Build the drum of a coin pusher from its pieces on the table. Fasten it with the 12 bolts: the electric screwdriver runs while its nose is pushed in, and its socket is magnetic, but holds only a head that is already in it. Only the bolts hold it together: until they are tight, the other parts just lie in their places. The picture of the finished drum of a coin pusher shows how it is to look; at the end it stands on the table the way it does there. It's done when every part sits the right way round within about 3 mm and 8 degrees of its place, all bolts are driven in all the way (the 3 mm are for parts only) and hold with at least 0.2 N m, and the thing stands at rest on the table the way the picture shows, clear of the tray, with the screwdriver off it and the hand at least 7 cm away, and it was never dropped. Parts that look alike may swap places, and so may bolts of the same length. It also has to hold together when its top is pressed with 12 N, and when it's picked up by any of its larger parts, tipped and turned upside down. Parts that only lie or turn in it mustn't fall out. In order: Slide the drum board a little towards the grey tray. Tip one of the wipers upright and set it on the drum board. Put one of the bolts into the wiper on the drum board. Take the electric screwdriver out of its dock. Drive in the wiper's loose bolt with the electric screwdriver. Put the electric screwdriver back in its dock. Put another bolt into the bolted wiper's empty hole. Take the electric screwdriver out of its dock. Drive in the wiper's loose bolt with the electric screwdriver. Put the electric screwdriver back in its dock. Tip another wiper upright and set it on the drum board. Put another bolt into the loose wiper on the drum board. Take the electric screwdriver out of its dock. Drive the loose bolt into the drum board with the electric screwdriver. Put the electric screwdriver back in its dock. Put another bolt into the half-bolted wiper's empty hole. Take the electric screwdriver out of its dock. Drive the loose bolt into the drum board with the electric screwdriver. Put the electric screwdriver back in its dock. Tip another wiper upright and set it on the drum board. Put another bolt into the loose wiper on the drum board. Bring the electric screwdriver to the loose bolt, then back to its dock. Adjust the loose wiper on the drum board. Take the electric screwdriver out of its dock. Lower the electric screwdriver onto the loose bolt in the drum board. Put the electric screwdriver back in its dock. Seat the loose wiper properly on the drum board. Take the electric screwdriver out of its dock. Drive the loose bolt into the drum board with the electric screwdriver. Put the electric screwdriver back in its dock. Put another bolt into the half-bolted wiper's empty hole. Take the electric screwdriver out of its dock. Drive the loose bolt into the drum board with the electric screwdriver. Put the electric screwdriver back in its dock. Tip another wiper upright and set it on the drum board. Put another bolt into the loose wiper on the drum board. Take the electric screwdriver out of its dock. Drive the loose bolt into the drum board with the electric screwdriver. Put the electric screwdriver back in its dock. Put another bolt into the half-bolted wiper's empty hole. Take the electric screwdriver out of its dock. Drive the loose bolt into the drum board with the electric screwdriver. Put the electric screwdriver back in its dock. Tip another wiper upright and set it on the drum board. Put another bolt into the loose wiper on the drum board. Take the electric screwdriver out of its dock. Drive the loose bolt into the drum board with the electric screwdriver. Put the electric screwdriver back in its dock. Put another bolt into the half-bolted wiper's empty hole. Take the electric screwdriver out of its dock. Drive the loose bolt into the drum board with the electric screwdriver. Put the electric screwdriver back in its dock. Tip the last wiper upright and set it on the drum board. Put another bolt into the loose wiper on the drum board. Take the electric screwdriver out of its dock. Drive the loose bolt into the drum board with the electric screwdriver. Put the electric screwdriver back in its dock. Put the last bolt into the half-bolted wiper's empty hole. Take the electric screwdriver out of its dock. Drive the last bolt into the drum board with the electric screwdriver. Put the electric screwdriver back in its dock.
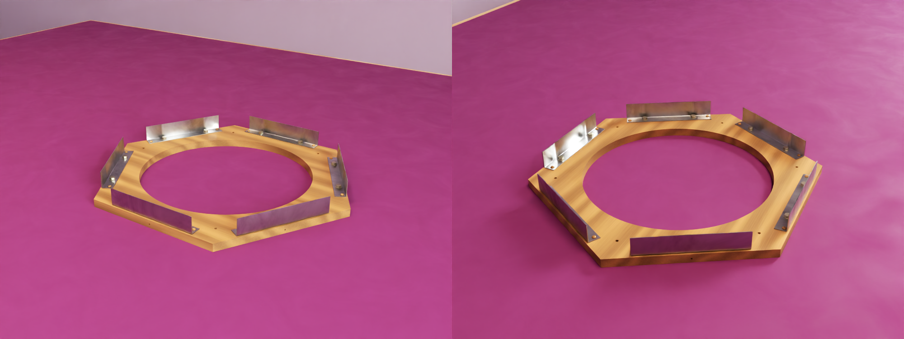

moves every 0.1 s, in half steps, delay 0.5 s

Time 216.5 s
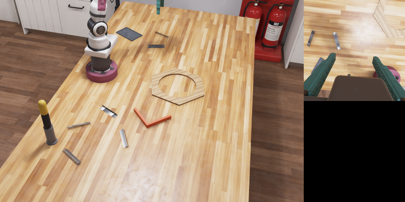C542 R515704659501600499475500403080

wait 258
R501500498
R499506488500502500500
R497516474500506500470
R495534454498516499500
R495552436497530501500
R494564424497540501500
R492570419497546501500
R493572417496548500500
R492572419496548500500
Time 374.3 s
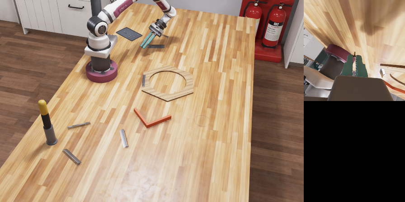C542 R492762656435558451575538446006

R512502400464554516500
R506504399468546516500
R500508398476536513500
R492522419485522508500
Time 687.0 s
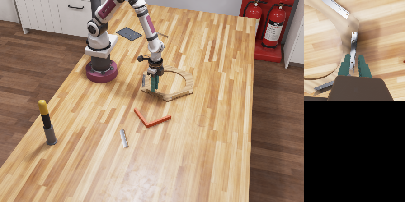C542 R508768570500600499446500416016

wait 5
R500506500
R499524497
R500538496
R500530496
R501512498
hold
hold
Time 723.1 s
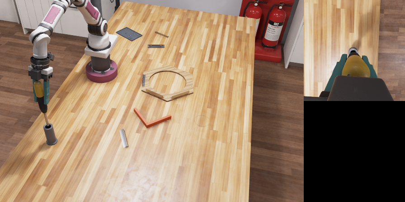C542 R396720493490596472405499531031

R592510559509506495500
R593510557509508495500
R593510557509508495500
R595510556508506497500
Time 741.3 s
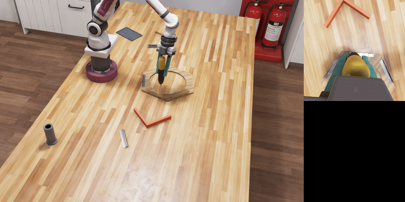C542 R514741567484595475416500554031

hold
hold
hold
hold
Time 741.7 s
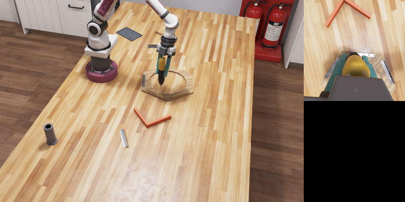C542 R515742567485595475416501554031

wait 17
R500500500
R501498498
hold
R503498499
R502496501
hold
R498496499
R497496501
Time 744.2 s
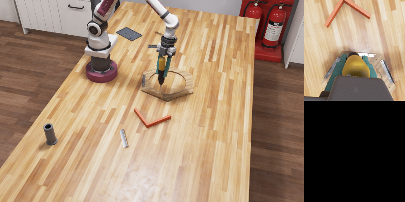C542 R515742567484596475416500555031

R497498501
hold
hold
R499500502
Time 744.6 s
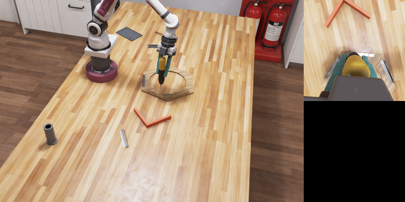C542 R515742567484595475416500554031

hold
hold
R498500499
R498502499
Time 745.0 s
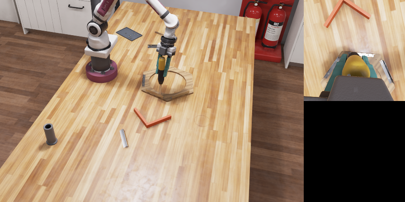C542 R514742567484595475416500554031

hold
hold
hold
hold
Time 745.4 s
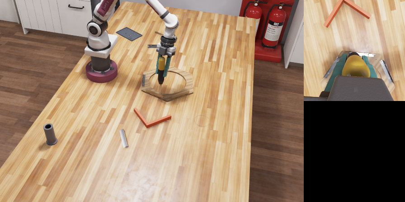C542 R514742567484596475416500554031

hold
R498502499
hold
hold
hold
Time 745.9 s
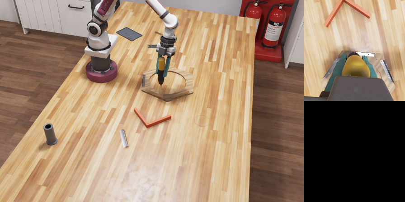C542 R514742567485596476416501554031

hold
hold
hold
hold
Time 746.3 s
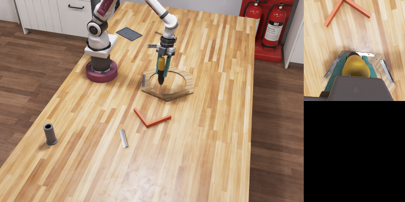C542 R514742567485596476416501554031

hold
hold
hold
hold
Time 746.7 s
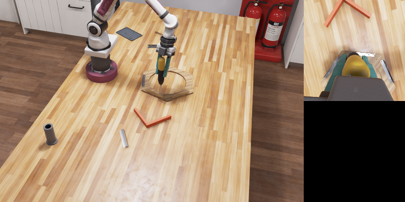C542 R514742567485596475416501554031

hold
hold
hold
hold
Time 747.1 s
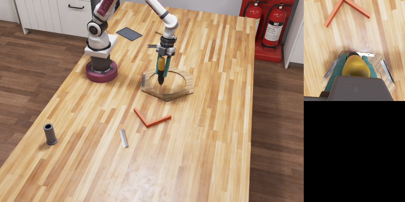C542 R514742567484596475416500554031

hold
hold
hold
hold
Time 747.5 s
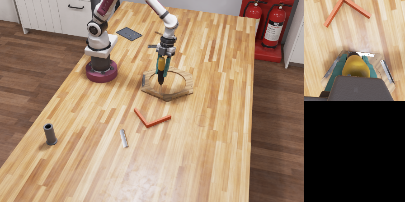C542 R514742567484596475416500554031

hold
hold
hold
hold
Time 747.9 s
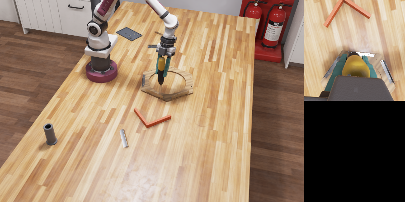C542 R514742567484596475416500554031

hold
R500502500
hold
R500504500
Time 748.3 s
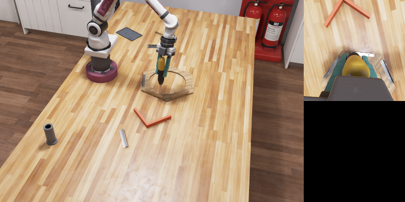C542 R514742567484596475416500554031

R500508500
R500508500
hold
R498506499
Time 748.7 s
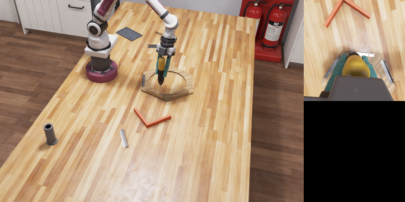C542 R514742567484596475416500554031

hold
hold
R500506500
hold
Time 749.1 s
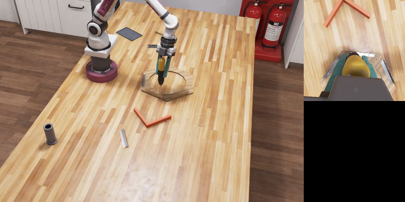C542 R514743567484595475416500554031

hold
hold
hold
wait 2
R500506500
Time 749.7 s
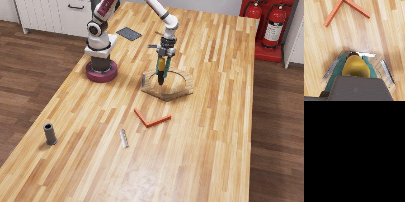C542 R514743567484595475416500554031

hold
hold
R498506499
hold
hold
R500508500
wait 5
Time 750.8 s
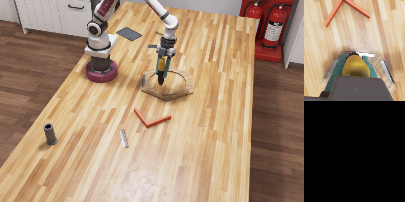C542 R514743567484596475416500554031

R498508499
hold
hold
hold
R500510500
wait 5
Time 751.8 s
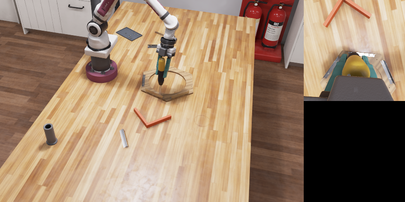C542 R514743567484596475416500554031

hold
hold
hold
hold
hold
hold
hold
hold
hold
hold
hold
hold
hold
hold
hold
hold
hold
hold
hold
hold
hold
hold
R498512499
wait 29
R500510500
R500508500
hold
hold
hold
hold
R498508499
hold
R496508498
hold
R499508497
hold
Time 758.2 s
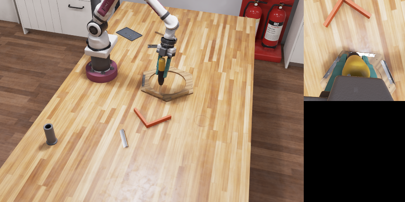C542 R514743567484595475416500554031

R500508500
R500508500
hold
R498510499
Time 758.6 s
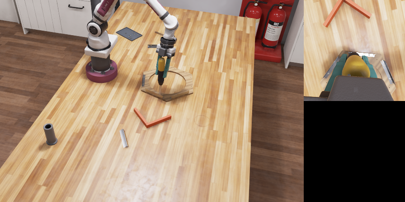C542 R514743567484596475416500554031

hold
hold
hold
hold
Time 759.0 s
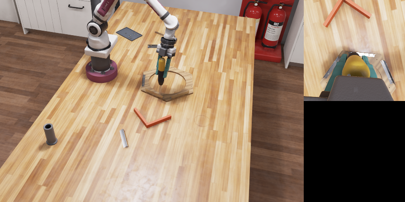C542 R514743567484596475416500554031

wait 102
R500506500
R500502500
R500500500
hold
hold
hold
hold
hold
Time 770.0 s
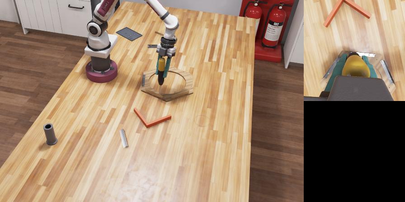C542 R514743567484595475416500554031

hold
hold
hold
R500502500
R500498500
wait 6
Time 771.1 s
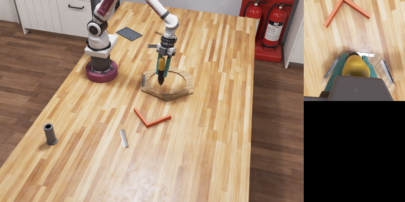C542 R514742567484595475416500554031

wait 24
R500498500
R500494500
hold
hold
hold
hold
hold
R500496500
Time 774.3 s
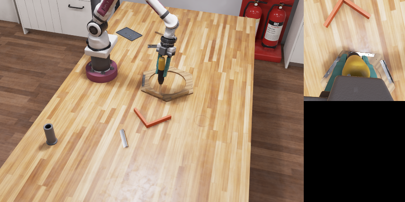C542 R514742567484596475416500554031

hold
hold
hold
hold
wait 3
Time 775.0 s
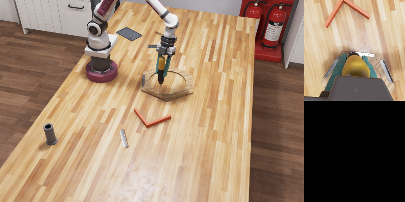C542 R514741567484596475416500554031

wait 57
R500496500
R500494500
R500490500
R502486501
R497484507
R489484515
R487488514
hold
hold
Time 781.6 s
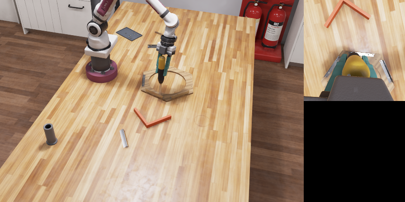C542 R514740567484596475416500554031

R500498500
hold
hold
hold
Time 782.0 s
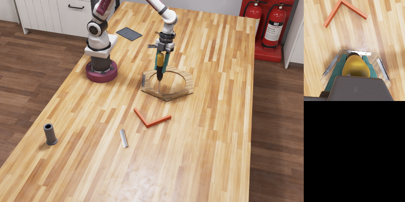C542 R512738569484595475416500554031

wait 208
R495494497
R485484490
R465478475503500499500
R441478457504498500500
R423480444504498500500
R415480437506496501500
R412482434506496501500
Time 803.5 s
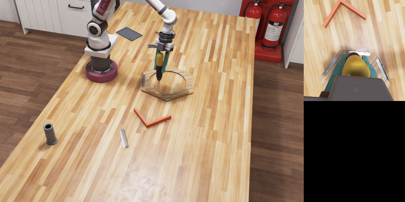C542 R511736568484596475416500554031

R413482432504496500500
R410482433504496500500
R408484437504494500500
R408484437503494499500
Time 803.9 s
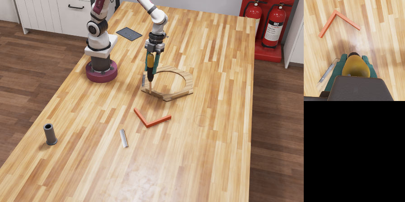C542 R497732558486597480415499553031

R408486437500494500500
R407486439500494500500
R407484439500494500500
R407482439498494499500
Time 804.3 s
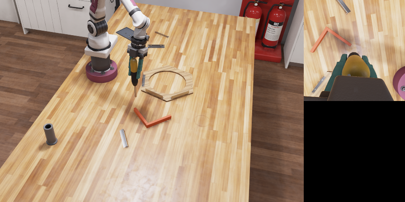C542 R478729545488598484413498550031

R406484438496494498500
R404486441496494500500
R403486443496492500500
R403484443495492502500
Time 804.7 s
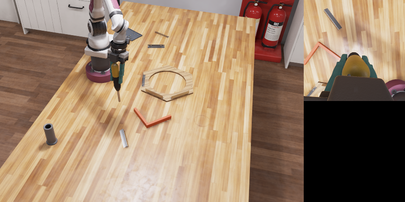C542 R460727532491598485411499546031

R402484440493494501500
R402486440492494503500
R403486439491492505500
R405486439492492507500
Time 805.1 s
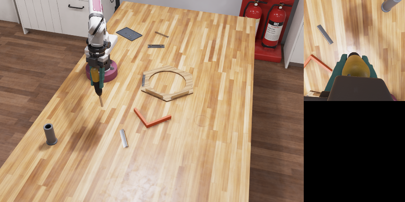C542 R440724520494598483409501542031

R405488439492492507500
R413490446490494506500
R426492452490496506500
R439494460494496508500
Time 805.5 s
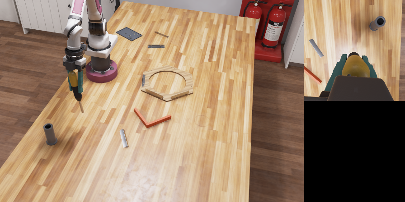C542 R421721508494598479407503537031

R451496468
R465502477
R476510484497500501500
R485522489
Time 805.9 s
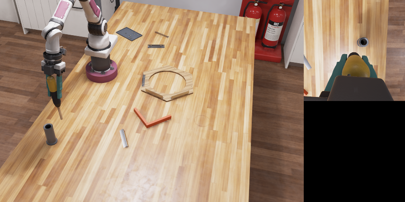C542 R405720499492596475406501533031

R494534495
R498546499
R499558502
R501562503
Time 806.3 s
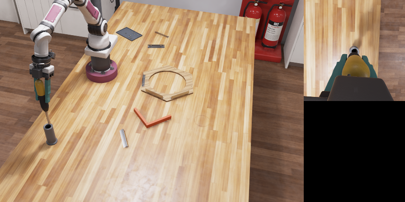C542 R395720492490596473405499531031

R502560501
R502552501
R500538500
R499526502
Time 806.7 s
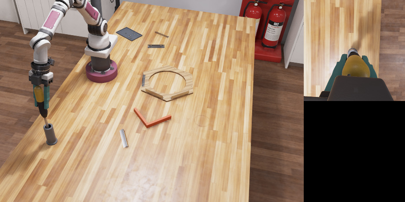C542 R394730492490596472405499531031

R500518500
R500514500500500500525
hold
hold
